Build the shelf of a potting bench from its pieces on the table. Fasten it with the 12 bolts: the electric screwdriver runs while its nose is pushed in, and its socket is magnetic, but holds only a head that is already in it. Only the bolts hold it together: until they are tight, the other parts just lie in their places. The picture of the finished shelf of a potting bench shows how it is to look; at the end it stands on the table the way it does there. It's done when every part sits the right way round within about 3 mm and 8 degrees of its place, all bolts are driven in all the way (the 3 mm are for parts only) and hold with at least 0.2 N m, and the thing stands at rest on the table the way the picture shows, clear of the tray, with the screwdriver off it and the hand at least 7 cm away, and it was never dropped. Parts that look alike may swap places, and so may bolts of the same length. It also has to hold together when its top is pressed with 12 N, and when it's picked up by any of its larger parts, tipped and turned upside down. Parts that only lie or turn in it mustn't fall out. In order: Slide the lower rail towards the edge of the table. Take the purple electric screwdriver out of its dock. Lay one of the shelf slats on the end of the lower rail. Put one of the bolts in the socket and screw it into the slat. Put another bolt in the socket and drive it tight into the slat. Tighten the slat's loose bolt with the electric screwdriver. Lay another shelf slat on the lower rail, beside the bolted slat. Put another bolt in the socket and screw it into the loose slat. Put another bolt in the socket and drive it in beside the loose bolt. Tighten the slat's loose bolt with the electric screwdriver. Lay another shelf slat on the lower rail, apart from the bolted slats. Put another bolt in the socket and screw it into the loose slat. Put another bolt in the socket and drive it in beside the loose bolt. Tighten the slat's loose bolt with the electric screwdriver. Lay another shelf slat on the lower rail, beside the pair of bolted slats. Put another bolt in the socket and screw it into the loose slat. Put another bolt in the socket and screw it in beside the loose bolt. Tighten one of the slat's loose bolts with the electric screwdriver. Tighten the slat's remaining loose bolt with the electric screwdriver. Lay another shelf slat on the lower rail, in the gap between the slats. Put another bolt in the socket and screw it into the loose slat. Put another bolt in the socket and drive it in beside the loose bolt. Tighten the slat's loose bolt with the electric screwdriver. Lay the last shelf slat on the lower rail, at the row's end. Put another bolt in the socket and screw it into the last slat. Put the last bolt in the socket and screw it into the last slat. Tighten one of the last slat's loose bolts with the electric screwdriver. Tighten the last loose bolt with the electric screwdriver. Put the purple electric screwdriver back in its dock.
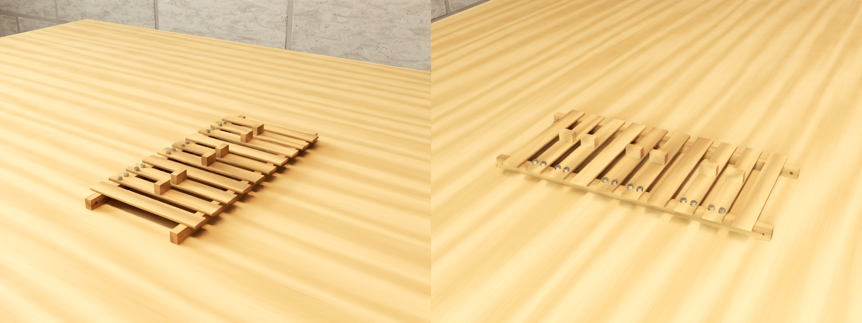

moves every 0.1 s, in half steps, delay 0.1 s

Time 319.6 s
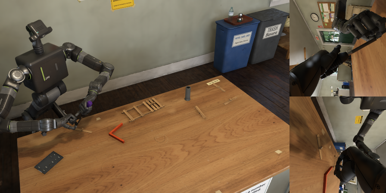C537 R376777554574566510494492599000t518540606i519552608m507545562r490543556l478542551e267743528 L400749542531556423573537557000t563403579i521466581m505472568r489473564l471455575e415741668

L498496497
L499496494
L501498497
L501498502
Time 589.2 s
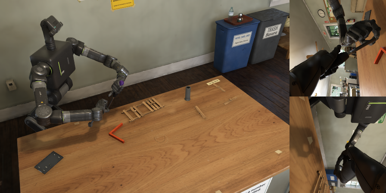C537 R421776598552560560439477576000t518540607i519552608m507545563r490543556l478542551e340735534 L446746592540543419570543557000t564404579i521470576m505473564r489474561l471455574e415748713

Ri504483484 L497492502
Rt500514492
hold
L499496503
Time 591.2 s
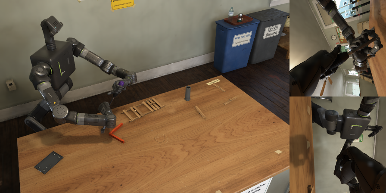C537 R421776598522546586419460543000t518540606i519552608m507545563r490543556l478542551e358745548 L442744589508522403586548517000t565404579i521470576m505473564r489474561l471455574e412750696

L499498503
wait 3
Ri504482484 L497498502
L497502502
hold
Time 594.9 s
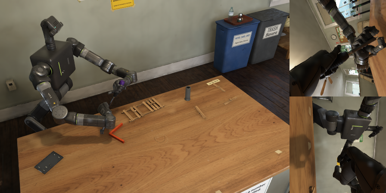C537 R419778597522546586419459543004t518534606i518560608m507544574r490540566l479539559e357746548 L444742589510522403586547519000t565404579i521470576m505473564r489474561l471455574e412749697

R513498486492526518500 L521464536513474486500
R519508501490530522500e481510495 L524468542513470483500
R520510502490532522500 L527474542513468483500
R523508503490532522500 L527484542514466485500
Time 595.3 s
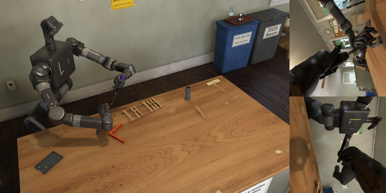C537 R422778592529553580432453556004t518534606i518560608m507544574r490540566l479539559e353745545 L449737596527527408585537537000t565404579i521470576m505473564r489474561l471455574e415748709

R523508500490534522500 L525490543514468485500
R524508498490534522500 L526496545514468485500
R522508499491532521500 L529504546513468483500
R523508500491532521500 L528516544514468485500
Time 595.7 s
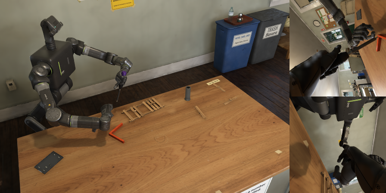C537 R427780592536563568454449572004t518534606i518560608m507544574r490540566l479539559e349746543 L456735604550531419578524558000t565404579i521470576m505473564r489474561l471455574e417744722

R524508502490532522500 L527524542514468485500
R525508504490534522500 L527532542514468485500
R526506501490534522500 L529540546513468483500
R526508501491532521500 L528550544514468485500
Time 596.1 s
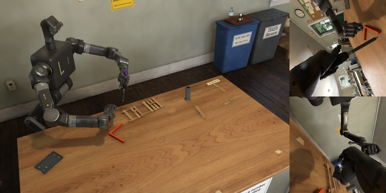C537 R432783591539573555479449583004t518534606i518560608m507544574r490540566l479539559e346745541 L462740613570531436565510576000t565404579i521470576m505473564r489474561l471455574e418737733

R525508499491532521500 L526560541514468485500
R524512502490532522500e501482490 L523564531511472487500
R524512502490534522500 L520566523508478491500
R527510503490534522500 L511556512506488494500
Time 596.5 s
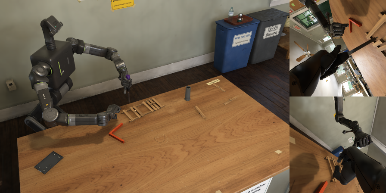C537 R437786591538583542506453588004t518534606i518560608m507544574r490540566l479539559e346743540 L469752621584528454548497587000t565404579i521470576m505473564r489474561l471455574e414743736

R527508503490532522500 L506542506
R527510503490532522500 L502524503
R528510505490532522500
R527510503490534522500
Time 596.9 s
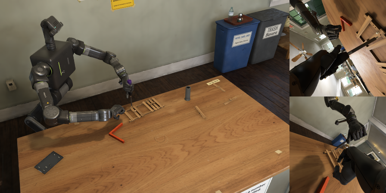C537 R442789590532591528532462587004t518534606i518560608m507544574r490540566l479539559e348739539 L471761623587527460544493590000t565404579i521470576m505473564r489474561l471455574e411750735

R526508501490532522500e532462503 L497496502
R526508501490532522500
R527508503490532522500
R527510503490534522500
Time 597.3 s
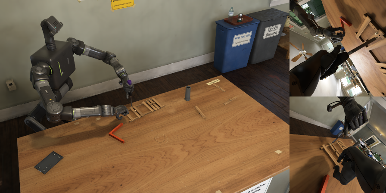C537 R447792590522596516555475579004t518534606i518560608m507544574r490540566l479539559e354732540 L471762623587527459544493590000t565404579i521470576m505473564r489474561l471455574e411751735

R528512500491534521500
R528512500491532521500
R527510503491530521500
R522506501492526518500
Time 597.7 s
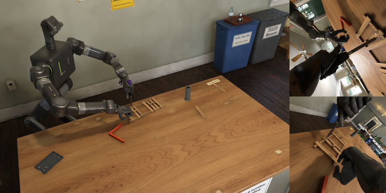C537 R453794589509599506574489566004t518534606i518560608m507544574r490540566l479539559e362726543 L471762623587527460544493590000t565404579i521470576m505473564r489474561l471455574e411751735

R514504501494520513500e532476523
R506502499495512507500
hold
hold
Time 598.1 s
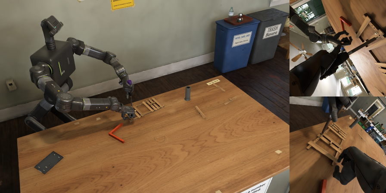C537 R456796589500600501584499555004t518534606i518560608m507544574r490540566l479539559e369721548 L471761623587527459544493590000t565404579i521470576m505473564r489474561l471455574e410750735

hold
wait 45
L497498499
L496502498
L496504498
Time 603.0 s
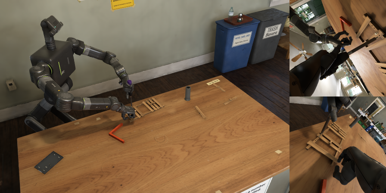C537 R456796589500600501584500555004t518534606i518560608m507544574r490540566l479539559e369721548 L471762623587527459544493590000t565404579i521470576m505473564r489474561l471455574e410750735

L497504499
L498502501
L498504501
hold
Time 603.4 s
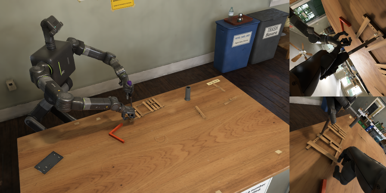C537 R456796589500600501584500555004t518534606i518560608m507544574r490540566l479539559e369721548 L471763622587527459544493590000t565404579i521470576m505473564r489474561l471455574e410751735

L498500501
hold
hold
hold
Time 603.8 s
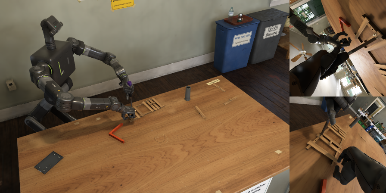C537 R456796589500600501584500555004t518534606i518560608m507544574r490540566l479539559e369721548 L471764622587527459544493590000t565404579i521470576m505473564r489474561l471455574e410752735

hold
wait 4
L498498504
L498500504
L498502501
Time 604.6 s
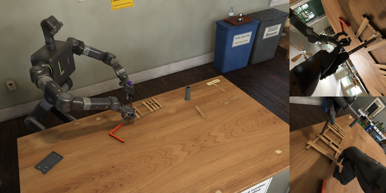C537 R456796589500600501584500555004t518534606i518560608m507544574r490540566l479539559e369721548 L471764623587527459544493590000t565404579i521470576m505473564r489474561l471455574e410752735

L499502498
L499502498
L497500499
hold
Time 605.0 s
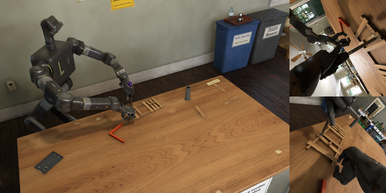C537 R456796589500600501584500555004t518534606i518560608m507544574r490540566l479539559e369721548 L471765622587527459544493590000t565404579i521470576m505473564r489474561l471455574e410752734

hold
hold
hold
hold
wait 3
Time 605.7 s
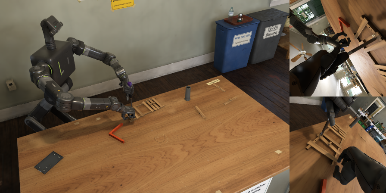C537 R456796589500600501584500555004t518534606i518560608m507544574r490540566l479539559e369721548 L471765622587527459544493590000t565404579i521470576m505473564r489474561l471455574e410752734

L498498501
L500498500
L501498502
hold
L500498504
L499498505
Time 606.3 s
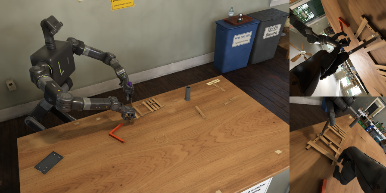C537 R456796589500600501584500555004t518534606i518560608m507544574r490540566l479539559e369721548 L471765622587527459544493590000t564404579i521470576m505473564r489474561l471455574e410752734

L496498505
hold
L496498500500500500500
L496498498
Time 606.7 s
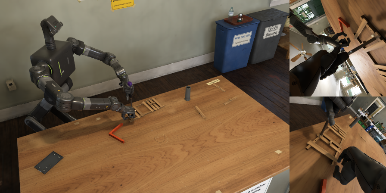C537 R456796589500600501584500555004t518534606i518560608m507544574r490540566l479539559e369721548 L471765623587527460544493590000t564404579i521469576m505473564r489474561l471455574e410752735

L498496497
L502496496
L504496500
hold
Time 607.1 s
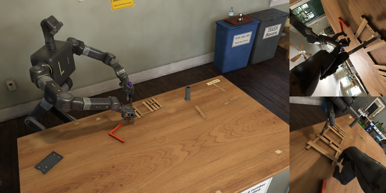C537 R456796589500600501584500555004t518534606i518560608m507544574r490540566l479539559e369721548 L471765622587527460544493590000t565404579i521470576m505473564r489474561l471455574e410752734

L499494505
L495494507
L494496506
L492496502e501500502
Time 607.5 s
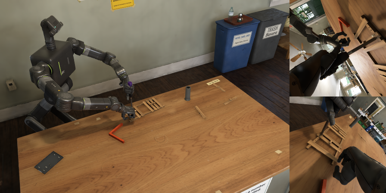C537 R456796589500600501584500555004t518534606i518560608m507544574r490540566l479539559e369721548 L471765623587527460544493590000t564404579i521470576m505473564r489474561l471455574e410752735

L493496500
L496496498
R498496501 L501498497
L502502499
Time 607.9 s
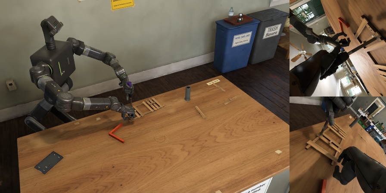C537 R456796589500600501584500555004t518534606i518560608m507544574r490540566l479539559e369721548 L471765623587527459544493590000t565404579i521470576m505473564r489474561l471455574e410752735

L503504501
L501508502
L500510500
L500510500
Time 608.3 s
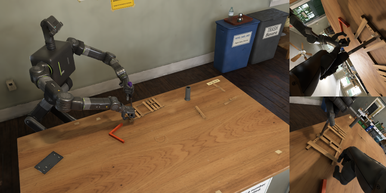C537 R456796589500600501584500555004t518534606i518560608m507544574r490540566l479539559e369721548 L471765623587527459544494590000t564404579i521470576m505473564r489474561l471455574e410752735

hold
hold
hold
hold
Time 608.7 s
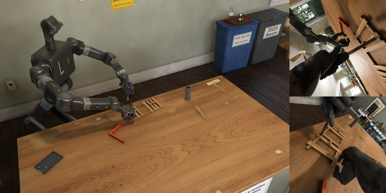C537 R456796589500600501584500555004t518534606i518560608m507544574r490540566l479539559e369721548 L471766622587528459544494590000t564404579i521470576m505473564r489474561l471455574e410752734

hold
hold
hold
hold
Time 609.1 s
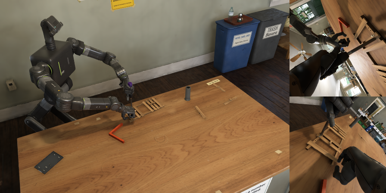C537 R456796589500600501584500555004t518534606i518560608m507544574r490540566l479539559e369721548 L471766622587528459544494590000t564404579i521470576m505473564r489474561l471455574e410751734

L498504501
L497500502
L497498502
L497498502
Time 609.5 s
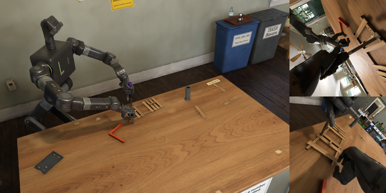C537 R456796589500600501584500555004t518534606i518560608m507544574r490540566l479539559e369721548 L471765622587528459544493590000t564404579i521470576m505473564r489474561l471455574e410752734

hold
hold
L498498501
hold
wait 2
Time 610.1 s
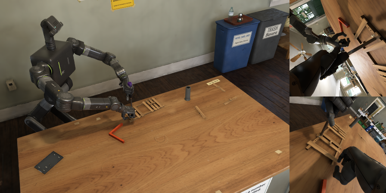C537 R456796589500600501584500555004t518534606i518560608m507544574r490540566l479539559e369721548 L471765622587528460544493590000t564404579i521470576m505473564r489474561l471455574e410752734

hold
hold
hold
hold
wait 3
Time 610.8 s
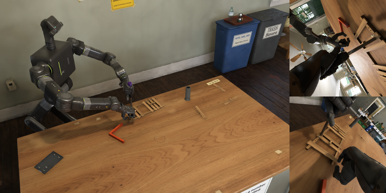C537 R456796589500600501584500555004t518534606i518560608m507544574r490540566l479539559e369721548 L471765622587528460544493590000t564404579i521470576m505473564r489474561l471455574e410752734

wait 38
L498500501
L499504503
L501510502
L503516501
L504520500e501500497
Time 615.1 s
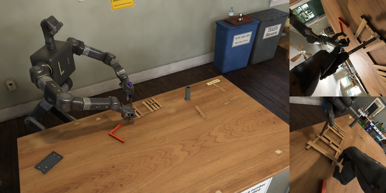C537 R456796589500600501584500555004t518534606i518560608m507544574r490540566l479539559e369721548 L471766623587527459544494590000t564404579i521470576m505473564r489474561l471455574e410752734

L509524499
L509524499
L504524500
hold
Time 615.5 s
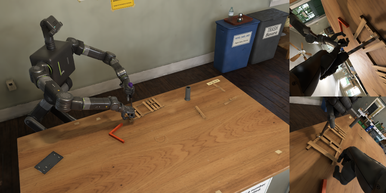C537 R455796589500600501584500555004t518534606i518560608m507544574r490540566l479539559e369721548 L472767622587529459544494590000t564403579i521470575m505473564r488474561l471455574e411750734

L501522502
hold
hold
hold
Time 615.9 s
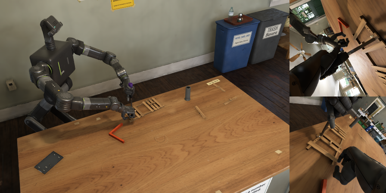C537 R455796589500600501584500555004t518534606i518560608m507544574r490540566l479539559e369721548 L472767622587529459544494590000t564403579i521470575m504473564r488474561l471455574e411750734

hold
hold
hold
hold
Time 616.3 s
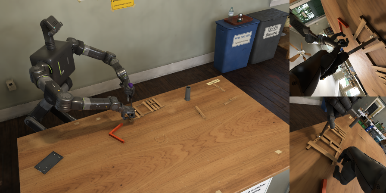C537 R455796589500600501584500555004t518534606i518560608m507544574r490540566l479539559e369721548 L472767622587529459544494590000t564403579i521470575m504473564r488474561l471455574e411750734

hold
hold
hold
hold
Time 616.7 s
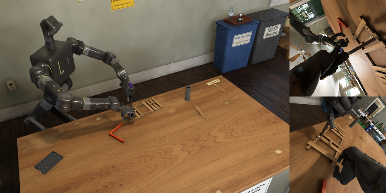C537 R456796589500600501584500555004t518534606i518560608m507544574r490540566l479539559e369721548 L472767622587529459544494590000t564403579i521470575m504473564r488474561l471455574e411750734

hold
hold
hold
hold
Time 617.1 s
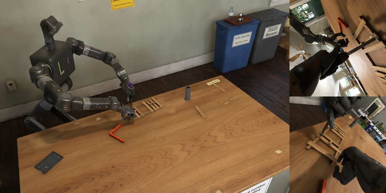C537 R456796589500600501584500555004t518534606i518560608m507544574r490540566l479539559e369721548 L472767622587529459544494590000t564403579i521470575m504473564r488474561l471455574e411751734

Li500500497r501499498
Lr501499497
hold
hold
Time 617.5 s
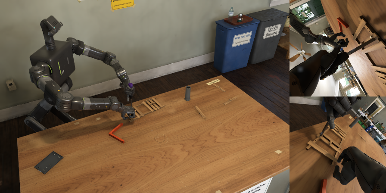C537 R456796589500600501584500555004t518534606i518560608m507544574r490540566l479539559e369721548 L472767622587529460544494590000t564403579i521470575m504473564r489474561l471455574e411751734

hold
hold
hold
L501514502
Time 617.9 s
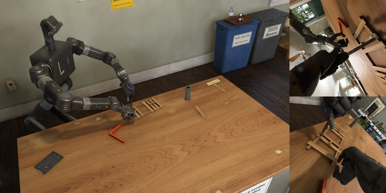C537 R456796589500600501584500555004t518534606i518560608m507544574r490540566l479539559e369721548 L472767622587529459544494590000t564403579i521470575m504473563r489474561l471455574e411750734

L498508504
L496500505
L496494505
L496492505
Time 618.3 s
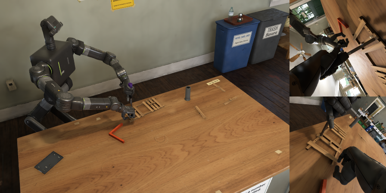C537 R456796589500600501584500555004t518534606i518560608m507544574r490540566l479539559e369721548 L471767622587529459544494590000t564403579i521470575m505473564r489474560l471455574e411751734

L497494502
hold
hold
hold
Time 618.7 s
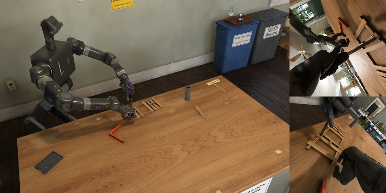C537 R456796589500600501584500555004t518534606i518560608m507544574r490540566l479539559e369721548 L471766622587528460544494590000t564403579i521470575m505473564r489474560l471455574e410752734

hold
hold
hold
hold
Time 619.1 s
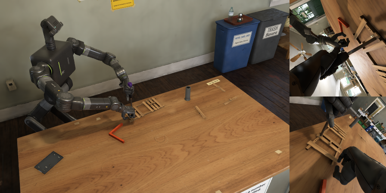C537 R456796589500600501584500555004t518534606i518560608m507544574r490540566l479539559e369721548 L471766622587528460544493590000t564403579i521470575m505473564r489474560l471455574e410752734

hold
hold
hold
hold
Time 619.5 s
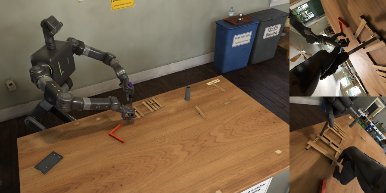C537 R456796589500600501584500555004t518534606i518560608m507544574r490540566l479539559e369721548 L471766622587528460544494590000t564403579i521470575m505473564r489474561l471455574e410752734

L501498497503500501500
L505500493507500505500
L510502481516500507500
L514506473522500510500e533460458
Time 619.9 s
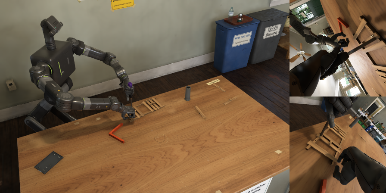C537 R456796589500600501584500555004t518534606i518560608m507544574r490540566l479539559e369721548 L471766622587530460544492590000t564403579i521470575m505473564r489474560l471455574e411751733

L517510465529500513500
L518514464531500514500
L517518462531500514500
L517520465531500514500
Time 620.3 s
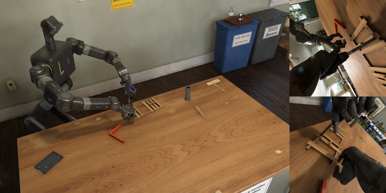C537 R456796589500600501584500555004t518534606i518560608m507544574r490540566l479539559e369721548 L475769616584544467545480587000t564403579i521470575m505473564r489474561l471455574e417743723

L513522467531500514500
L511522471529502513500
L508518477521502509500
L504510486515500505500
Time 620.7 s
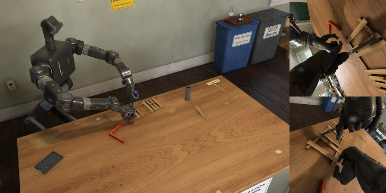C537 R456796589500600501584500555004t518534606i518560608m507544574r490540566l479539559e369721548 L478774609578558478548467581000t564403579i521470575m505473564r489474561l471455574e421735708

L500496496505500501500
L496482505497500499500
L491470517485500495500e505502541
L486466527477500488500
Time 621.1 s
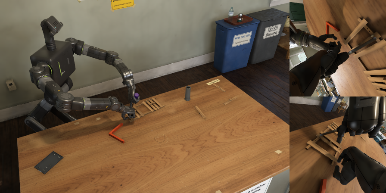C537 R456796589500600501584500555004t518534606i518560608m507544574r490540566l479539559e369721548 L478775607577562481549463579000t564404579i521470575m505473564r489474561l471455574e421733703

L482468533470500485500
L481468534468500484500
L477470536466500485500
L474474538466500485500
